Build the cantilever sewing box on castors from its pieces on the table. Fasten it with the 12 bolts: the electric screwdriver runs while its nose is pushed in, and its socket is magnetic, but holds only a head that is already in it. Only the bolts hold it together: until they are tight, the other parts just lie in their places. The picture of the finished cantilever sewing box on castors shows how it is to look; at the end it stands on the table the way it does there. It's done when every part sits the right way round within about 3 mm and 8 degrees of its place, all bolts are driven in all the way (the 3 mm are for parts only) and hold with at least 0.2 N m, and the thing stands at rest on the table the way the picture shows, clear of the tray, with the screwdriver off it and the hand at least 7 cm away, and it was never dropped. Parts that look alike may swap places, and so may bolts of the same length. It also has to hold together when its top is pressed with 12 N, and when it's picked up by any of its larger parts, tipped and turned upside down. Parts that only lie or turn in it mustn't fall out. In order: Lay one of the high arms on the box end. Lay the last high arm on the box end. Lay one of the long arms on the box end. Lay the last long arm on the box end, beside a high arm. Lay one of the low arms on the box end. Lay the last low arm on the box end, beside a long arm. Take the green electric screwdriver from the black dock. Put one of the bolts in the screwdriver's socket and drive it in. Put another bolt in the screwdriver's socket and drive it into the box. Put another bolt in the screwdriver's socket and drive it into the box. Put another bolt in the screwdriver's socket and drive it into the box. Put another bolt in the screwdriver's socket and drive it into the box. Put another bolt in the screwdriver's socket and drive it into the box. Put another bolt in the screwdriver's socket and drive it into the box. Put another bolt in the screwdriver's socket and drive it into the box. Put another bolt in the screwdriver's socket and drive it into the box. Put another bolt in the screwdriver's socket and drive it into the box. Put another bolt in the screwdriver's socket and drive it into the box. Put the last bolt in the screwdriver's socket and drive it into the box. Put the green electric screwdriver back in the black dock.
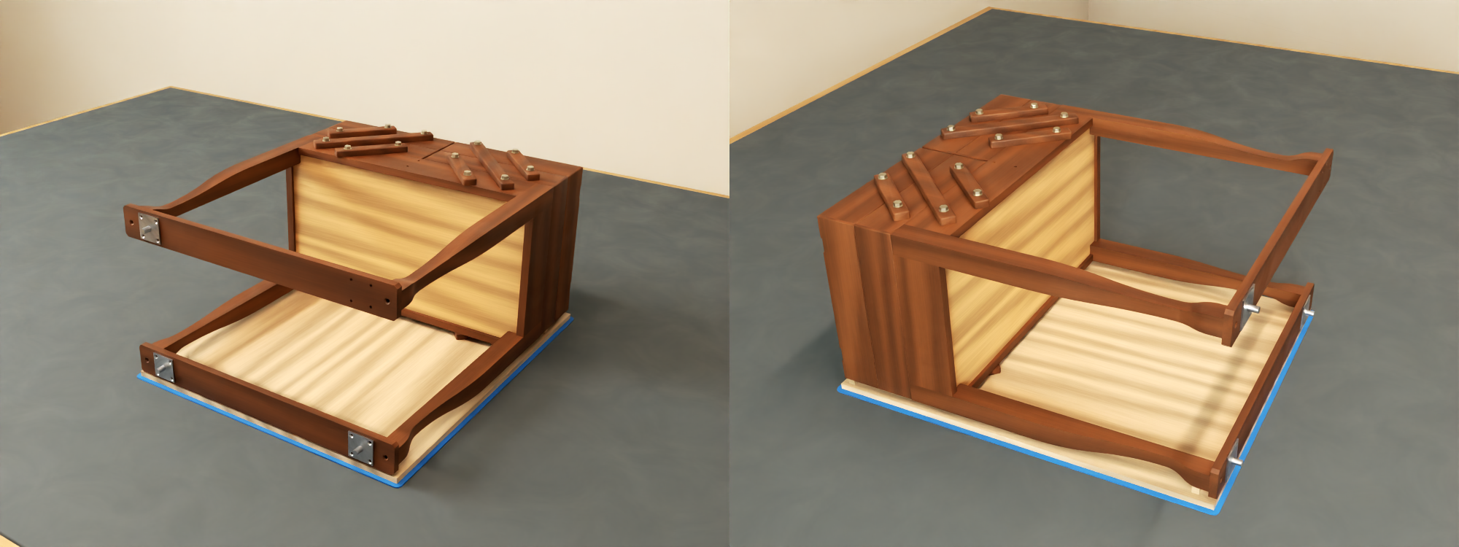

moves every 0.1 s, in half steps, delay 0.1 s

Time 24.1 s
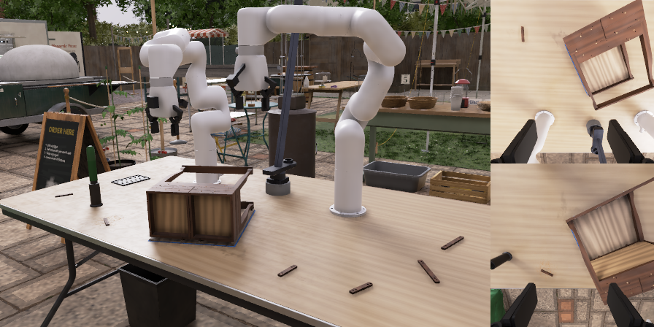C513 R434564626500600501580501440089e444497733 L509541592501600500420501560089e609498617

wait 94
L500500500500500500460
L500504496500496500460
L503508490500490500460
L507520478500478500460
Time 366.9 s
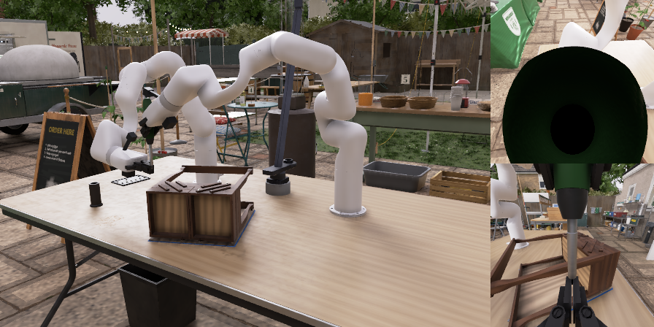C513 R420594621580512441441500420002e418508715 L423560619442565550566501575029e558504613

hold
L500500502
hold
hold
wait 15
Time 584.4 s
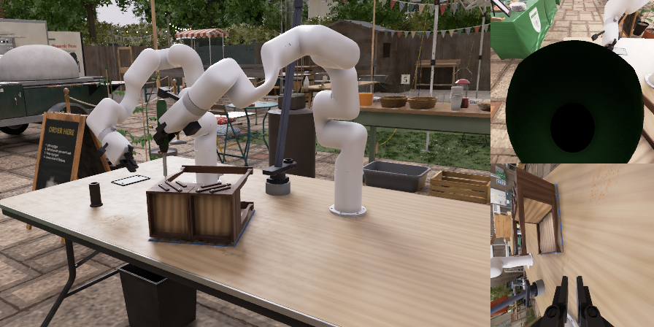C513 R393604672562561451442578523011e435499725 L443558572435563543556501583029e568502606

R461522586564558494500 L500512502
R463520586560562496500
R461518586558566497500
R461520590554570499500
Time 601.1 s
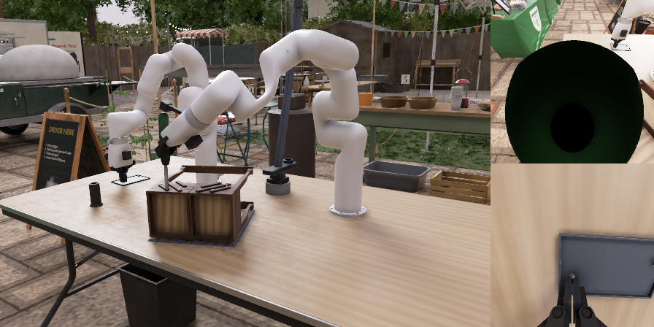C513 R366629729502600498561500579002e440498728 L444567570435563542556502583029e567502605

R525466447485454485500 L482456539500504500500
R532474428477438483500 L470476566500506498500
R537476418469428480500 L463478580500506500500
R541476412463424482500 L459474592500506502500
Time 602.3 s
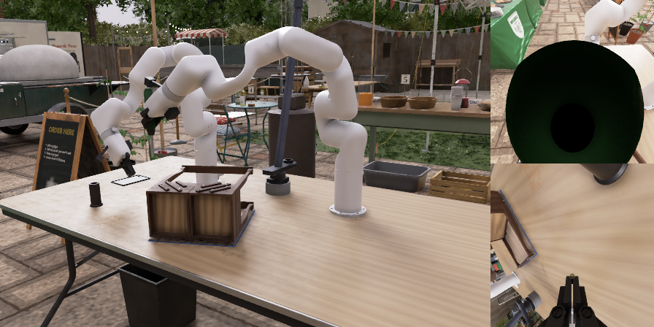C513 R388611682550578462445562556002e439498723 L425552616441563550565501576029e561503613

R543472408430444504500 L493520514
R541472410427450508500 L500514500
R539474412425454508500
R541474410423460512500
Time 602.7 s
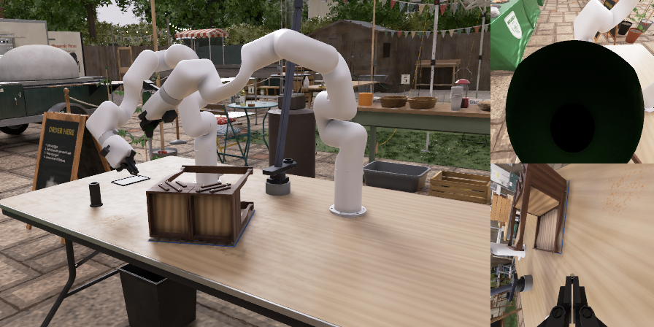C513 R396605664565559451431572496002e431500726 L423555619442563551566501575029e559503613

R543472408419462513500
R539472410419470515500e441534521 L500498500
R539474412419474513500
R541474414421480513500
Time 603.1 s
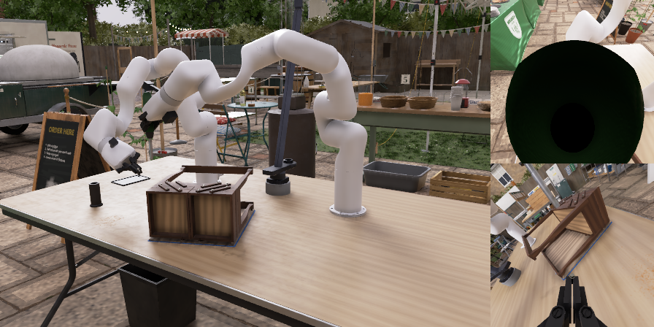C513 R404600645575536444434548442002e420506729 L423556619441563551566501575029e560503613

R541474418427484514500
R542480432449492511500
R547484445470498506500
R546488459486500503500
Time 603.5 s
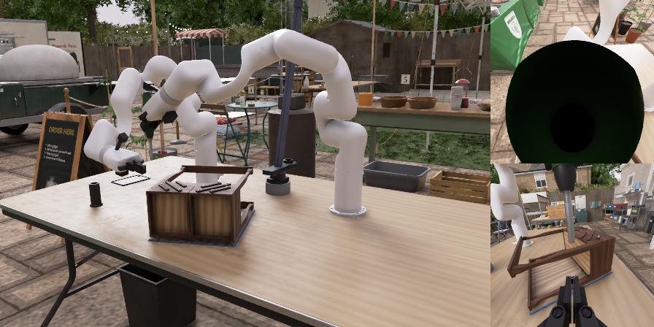C513 R412595628580514442440507420002e408515730 L423556619442563551566501575029e560503613

R531492476
R517496489
R508500496500500500500
hold
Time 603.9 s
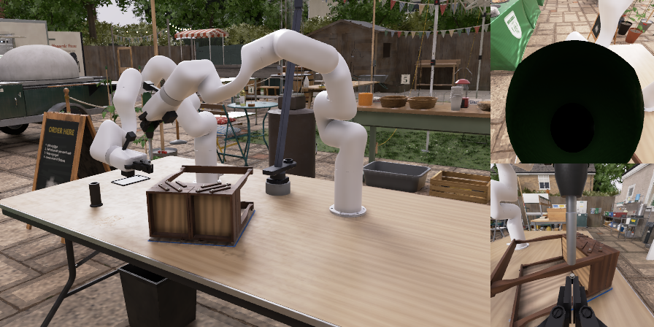C513 R419593622580511441440501420002e409514729 L423556619442563551566501575029e559503613

hold
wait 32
L500500500
L500508500
L498516502
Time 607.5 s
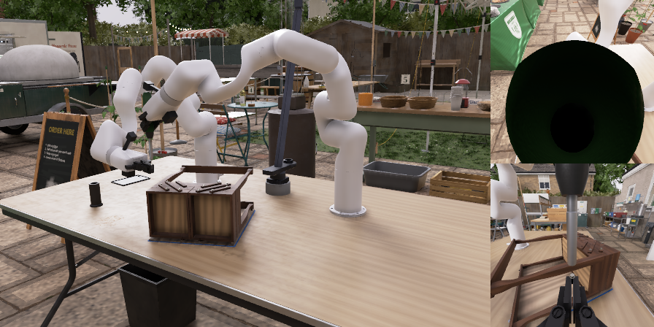C513 R420593622580511441440500420002e408515729 L423556619441563551566501575029e559503613

L498520502
R500498498 L498514502
L500510500
L500508500
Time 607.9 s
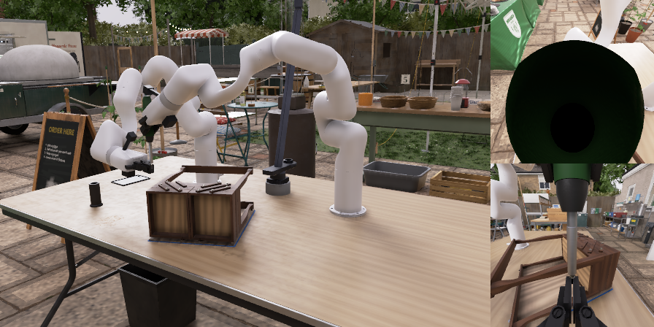C513 R420593621580511441440501420002e408515729 L422559619442563551566501575029e559504612

hold
hold
hold
L500504500500500500500
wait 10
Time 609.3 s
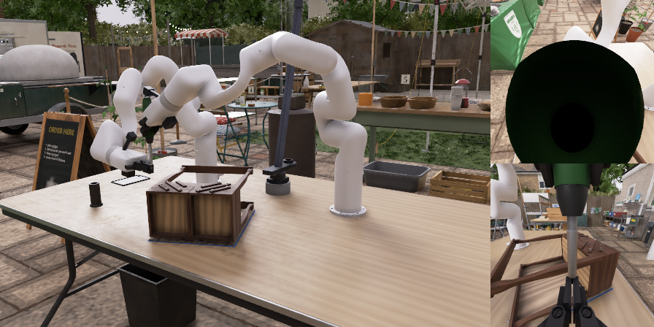C513 R420593621580512441440501420002e409514728 L422560619441563551566501575029e558504612

L500506502
L500510502
L500514502
L500516502
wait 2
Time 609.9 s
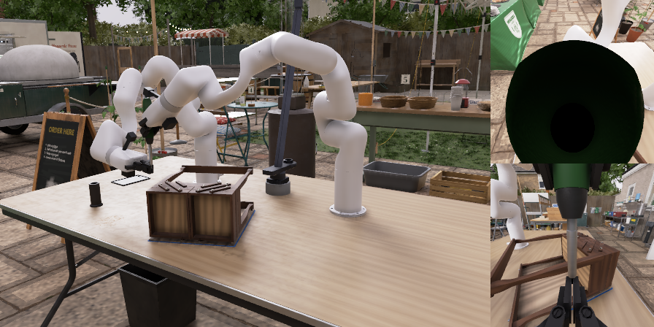C513 R419594621580512441440501420002e409514728 L422561619441563551566501575029e558504612

L500502502
L498496502
L498496502
hold
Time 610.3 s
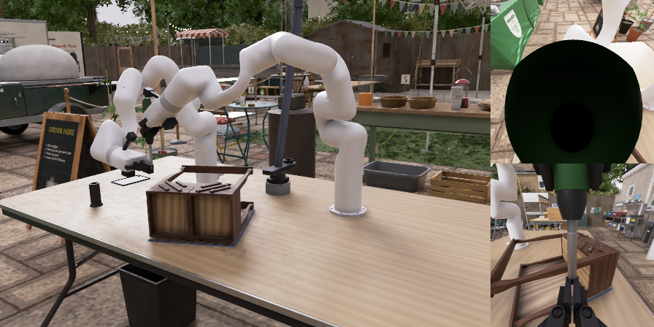C513 R420593621580512441440500420002e409514728 L422560619441564550566501575029e558504612

L500500502
hold
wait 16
R500500500500500500514
R500500500500500500507
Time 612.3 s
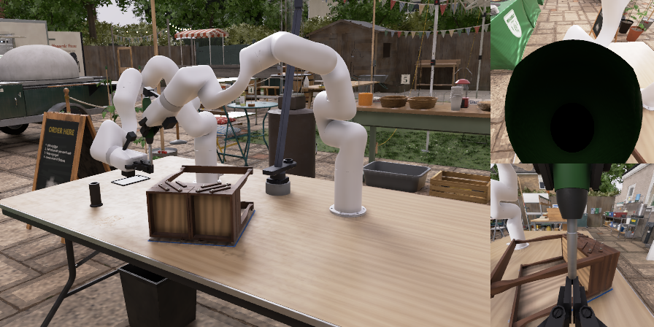C513 R420593621580512441440500420002e408514729 L422560619441564550566501575029e558504612

hold
hold
hold
R494500506 L498492498
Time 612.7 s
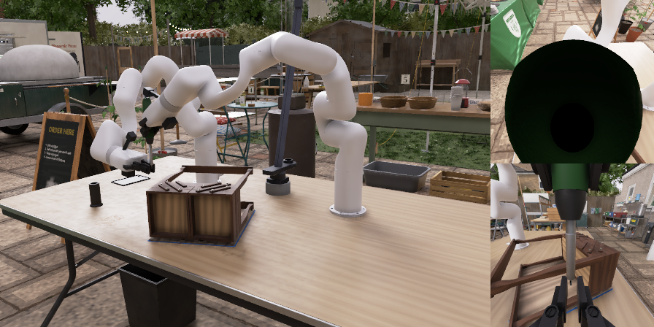C513 R420593621580512441440500420013e408514729 L422560620442563551566501575029e558504612

R485500511 L500480498
R466502528504502500500 L506470492
R453504545512502497503 L515468479500498502500
R448510569531506492503 L532482460500494500500
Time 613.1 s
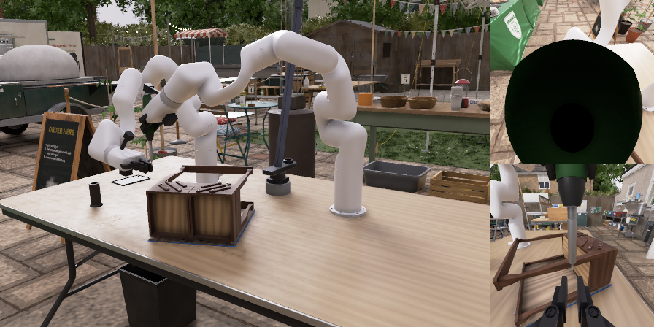C513 R415593625579513441440502420013e409514730 L423556619441563551566501575029e559504613

R459514588551508485503 L552494441500492500500
R468516598567514482503 L564498430500492500500
R472520605575518480495 L571500420500492500500
R472522607577524480500 L571502422500492500500
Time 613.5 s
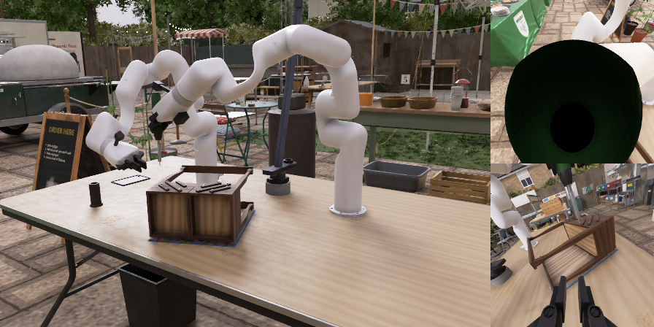C513 R407596644576527442436538433016e418508731 L434555606438563547561502579029e567500614

R471522613579528481500 L569500422500490500500
R471522613577532482505 L560506435500492498500
R471522613577536482500 L547518451500494498500
R472522609573540484500 L525528475
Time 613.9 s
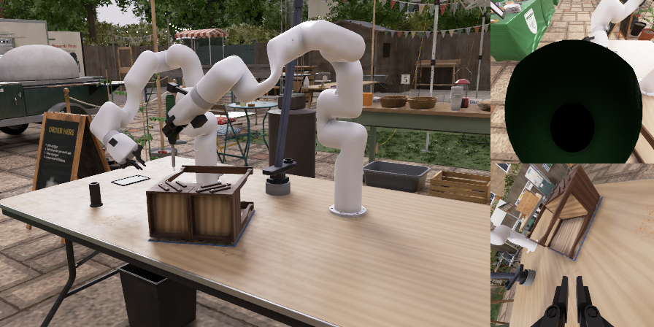C513 R401601667569548446434572479011e432500727 L447556591435563543556502583029e576497617

R470520610571544486500 L511528491
R469520612569548488500 L502520496
R471522613569552488500
R472522607565554490500
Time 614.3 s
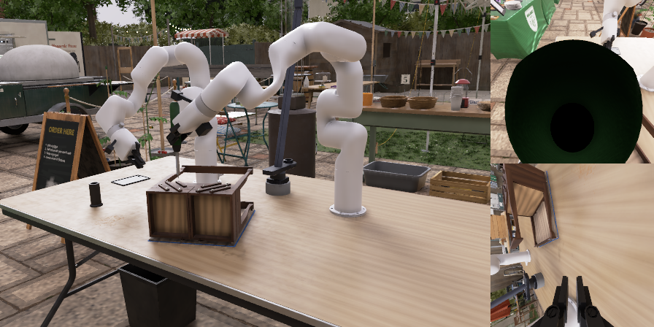C513 R395604690559567454445574538011e441497725 L450562589435563543556501583029e576497617

R470522610564558494500
R470522610560562496500
R470522608556562497500
R471522613554566499500
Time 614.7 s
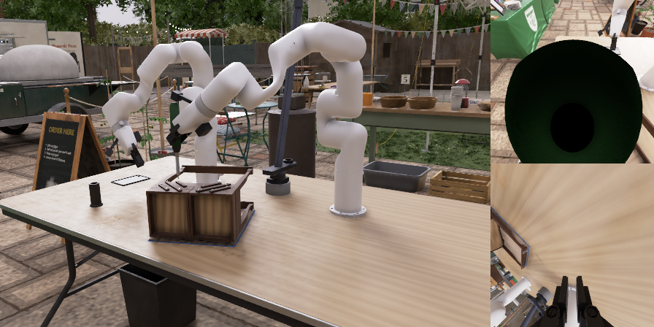C513 R389609713545582464476549584011e447496723 L450562589435563543556501583029e576497617

R472520609552568503500
R470520608548570505500
R470520608544570507500
R472520603537568510500
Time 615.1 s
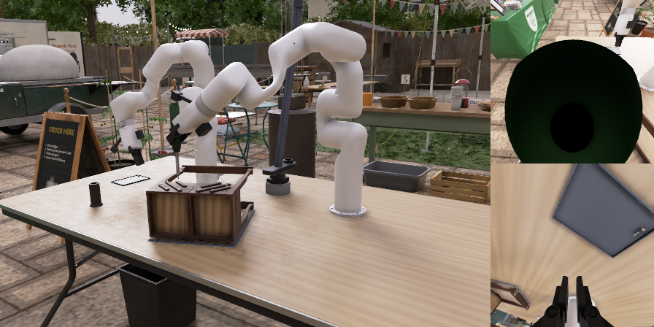C513 R383613735529593477523517596011e449496724 L449562589435563543556501583029e576497617

R477522593531562512500
R482534571523548509500
R487550543516530505500
R493554522510516503500
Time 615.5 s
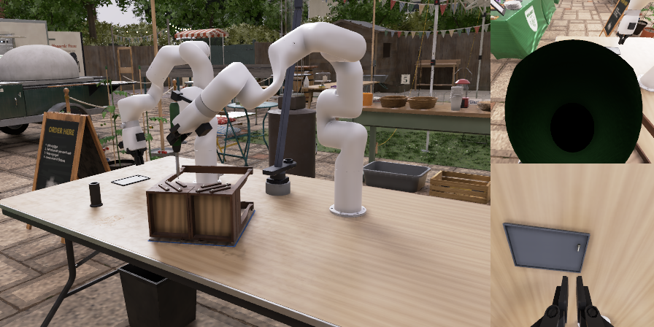C513 R379617751517598486556502583011e448496727 L450562589435563543556501583029e576497617

R496542508
R498526500
hold
hold
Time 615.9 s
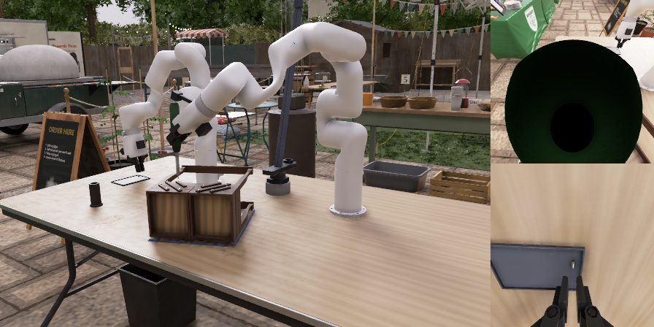C513 R379626754515598489562500579011e443497732 L449562589435563543556501583029e576497617

R500500498500500502500
hold
hold
hold
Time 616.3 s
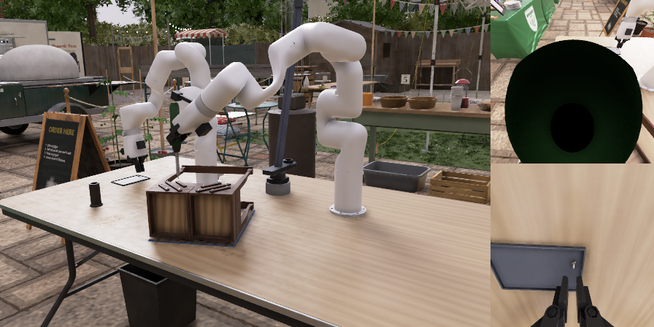C513 R379626754514598489562500579011e443497731 L449562589435563543556501583029e576497617

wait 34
L500500500
L500506500
L502510500
L502510502
L500506500
L500508500
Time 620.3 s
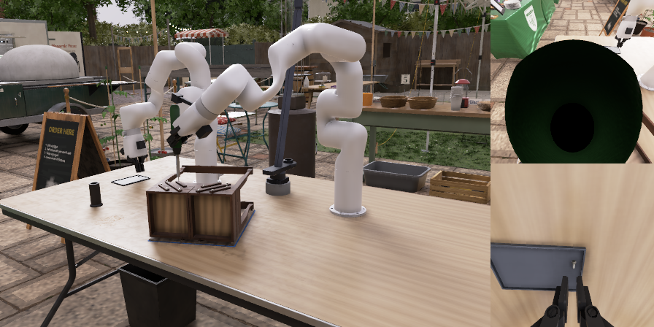C513 R379626754514598489562500579011e443497731 L450563589435563543556501583029e576497616

L500512500
L500510500
L500508500
L502508500
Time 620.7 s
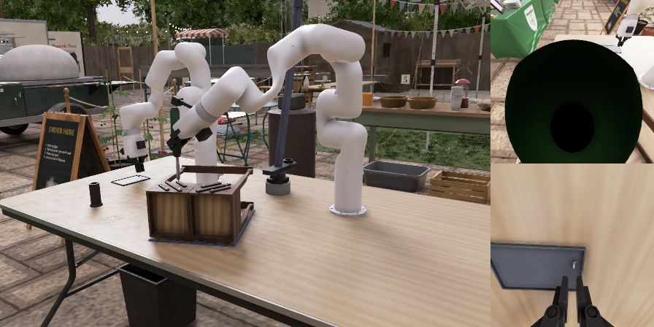C513 R379626754514598489562500579011e443497731 L450566589435563543556501583029e575498616

L502512500
hold
L502512500
hold
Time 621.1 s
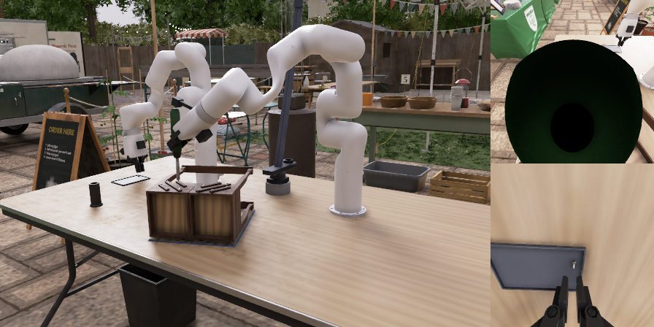C513 R379626754514598489562500579011e443497731 L450566589435563543556502583029e575498616

L502512500
hold
hold
hold
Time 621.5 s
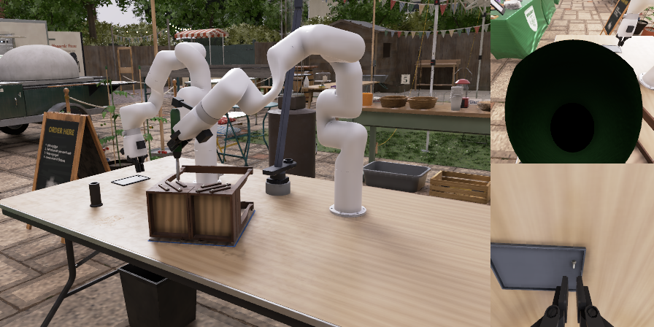C513 R379626754514598489562500579011e443497731 L450566589435563543556502583029e575498616

L502512500
hold
hold
hold
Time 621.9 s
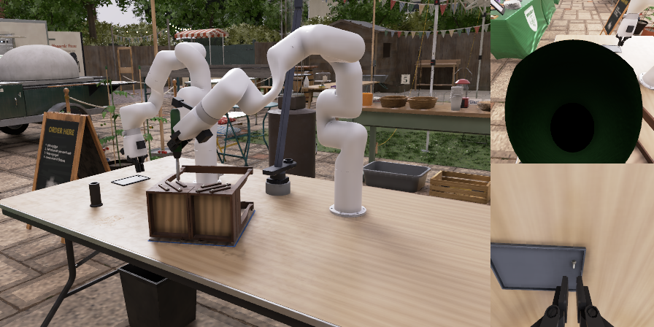C513 R379626754514598489562500579011e443497731 L450566589435563543556502583029e575498616

hold
hold
hold
L500512500
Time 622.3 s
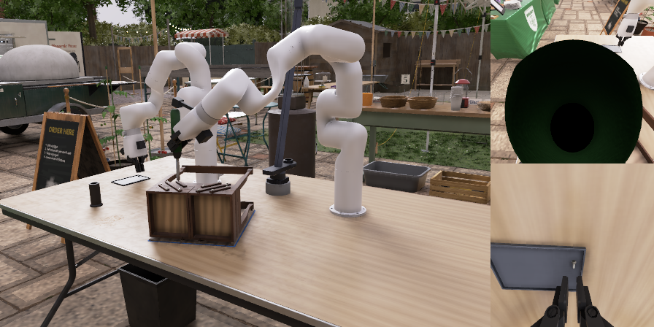C513 R379626754514598489562500579011e443497731 L450567589435563543556502583029e575498616

hold
hold
hold
hold
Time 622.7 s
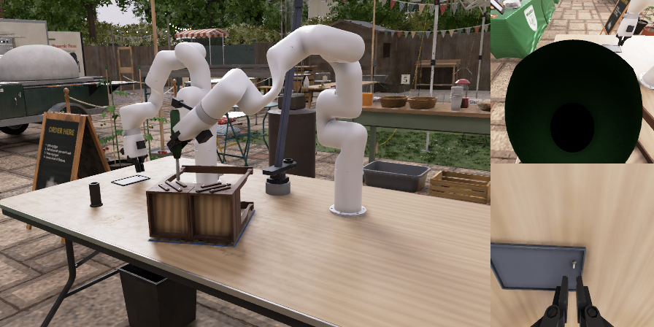C513 R379626754514598489562500579011e443497731 L450567589435563543556502583029e575498616

L502512500
hold
R500502500
R500510500
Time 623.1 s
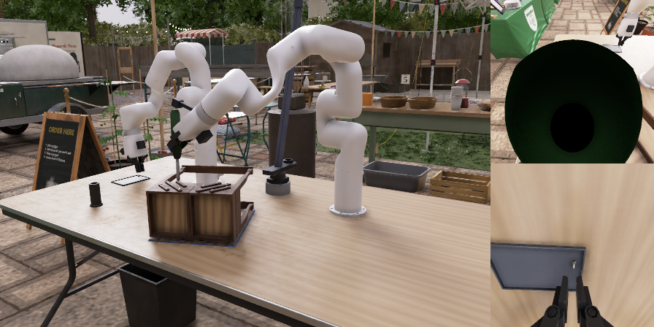C513 R379626754514598489562500579011e443497731 L450567589435563543556502583029e575498616

R500520500
R502524500
R500520500
R500516500
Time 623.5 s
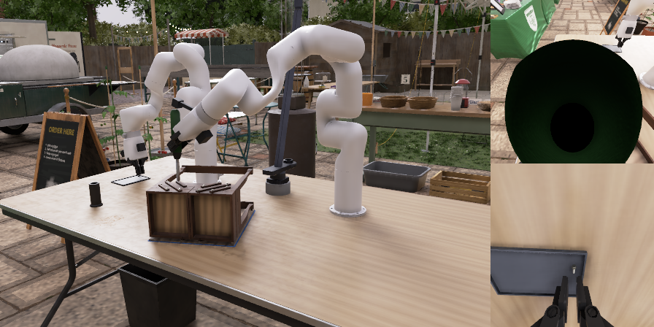C513 R379629754514598489562500579011e441498733 L450567589435563543556502583029e575498616

R498510500 L502512500
hold
hold
R502500500500500500497
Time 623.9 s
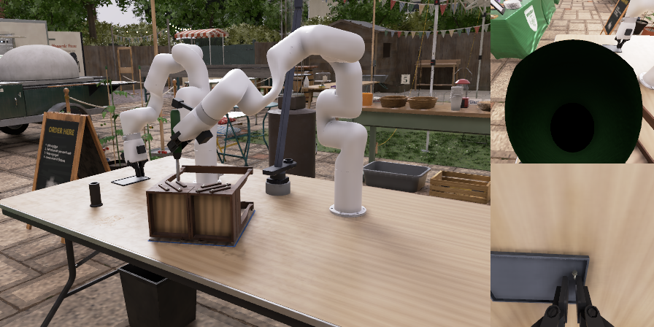C513 R378631754514598489562500579011e439499735 L450567589435563543556502583029e575498616

hold
L500512500
hold
R498500500
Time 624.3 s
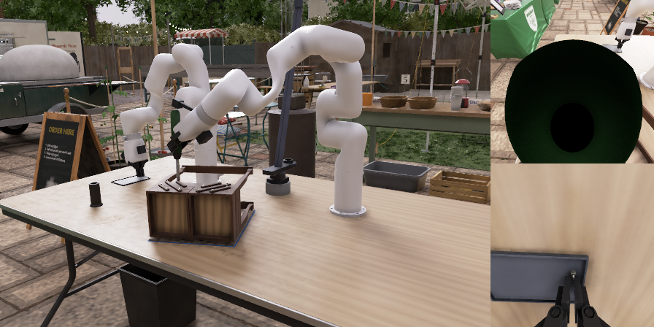C513 R379631754514598489562500579006e440499734 L450567589435563543556502583029e575498616

R494502500506500506500
R490502501511500513500
R494502500513498517500 L502512500
R496502502513500519500
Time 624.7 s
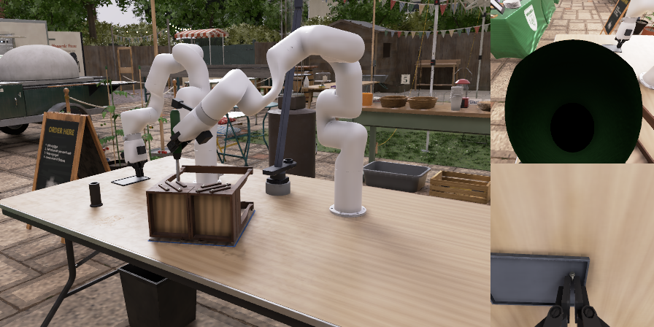C513 R378632754510599492562500579006e440498733 L450567589435563543556501583029e574498616

R498504500509500513500
R498504502
hold
R498504504500500500495
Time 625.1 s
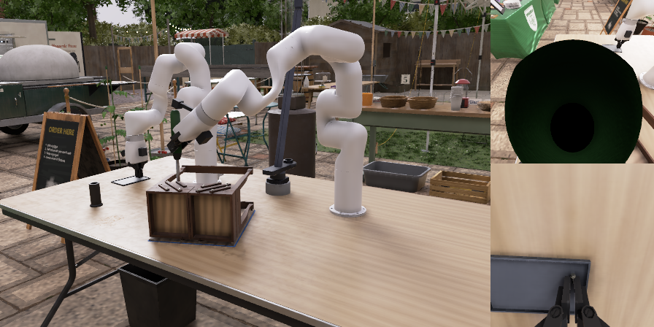C513 R377632754502600499561500579006e442497731 L450567589435563543556502583029e575498616

L502512500
R496502504
hold
hold
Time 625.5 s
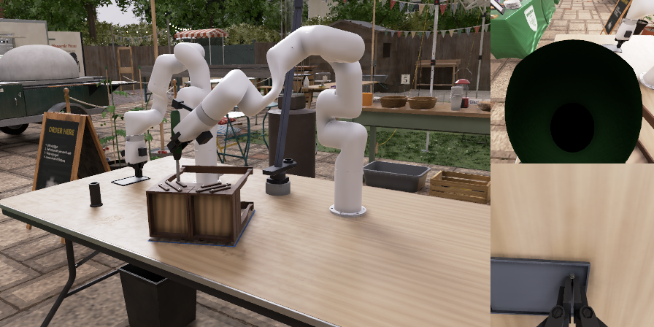C513 R377633755501600499561500579003e442498732 L450568589435563543556502583029e575498616

hold
R500502500 L502512500
hold
hold
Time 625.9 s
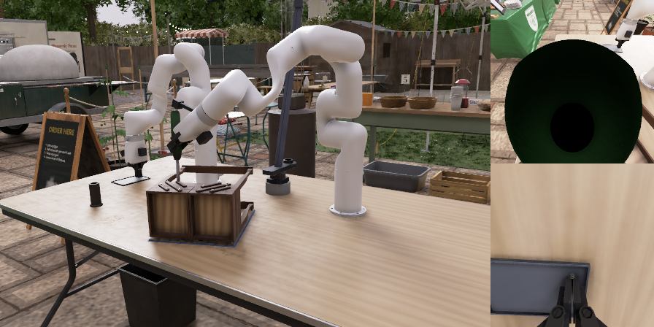C513 R376633755501600499561500579002e442498732 L450568589435563542556502583029e575498616

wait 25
R500496500 L502508500
R500484500 L502498500
R500468494498496498500 L500484500
R505454482496488496500 L500470502
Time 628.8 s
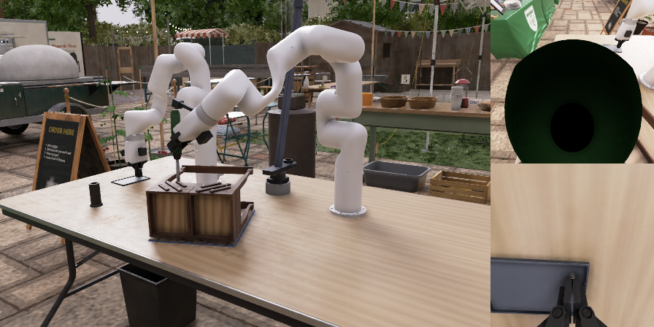C513 R376631755501600499562500579002e443497731 L450567589435563543556502583029e575498616

R512452461492474492500 L491454510
R520462437485456487500 L479452523500502500500
R525476413477440481500 L463470542502506500500
R528478399471430480500 L447474557502508500500
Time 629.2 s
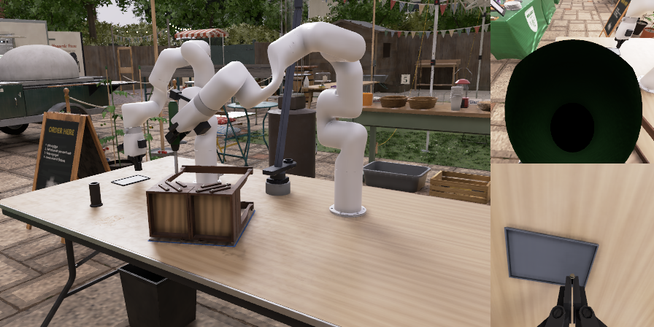C513 R379622748507600494546502589002e450496724 L448560592436563543556501583029e575497617

R530476392465426482500 L436472566500508502500
R533474386459424484500 L431474578500510500500
R532474390455426487500 L436476574500508500500
R533476388451428489500 L438474566500508502500
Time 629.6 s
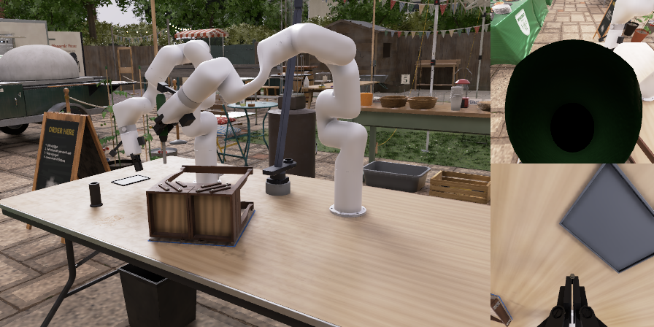C513 R385617726526595481498521598002e452496722 L435555605439563548562500579029e569499615

R535476384446428491500 L444482561500506502500
R535474384442432493500 L459494546500504502500
R533474386440436496500 L474506527500502502500
R533474388436438500500 L487518509
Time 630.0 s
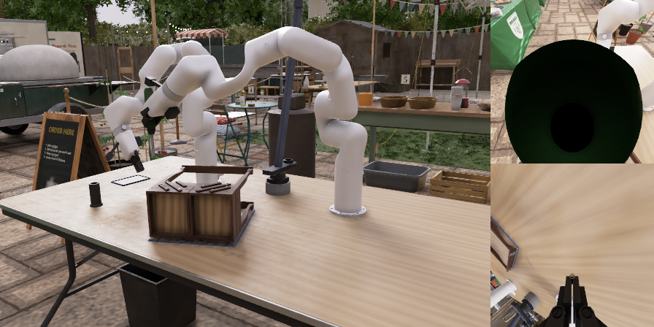C513 R391612703545583467455553572002e448496722 L424552618441563550565501576029e561502613

R533474388434440502500 L496518504
R530476390432446504500 L500508500500500500500
R530476390430450506500e447514511
R533476386425454508500
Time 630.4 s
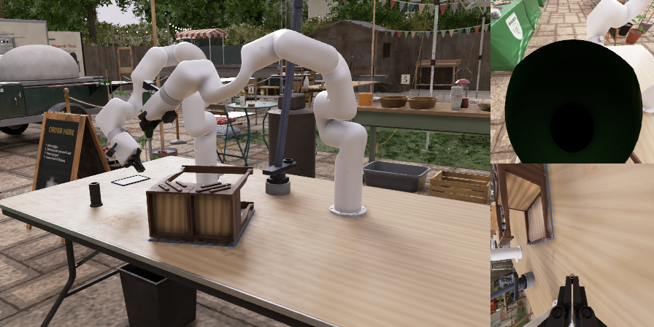C513 R397607681560566455434573518002e440498723 L422555619441563551566501575029e560503613

R530474390423458510500
R530472390421462511500
R532470390419468513500
R532472390419474515500
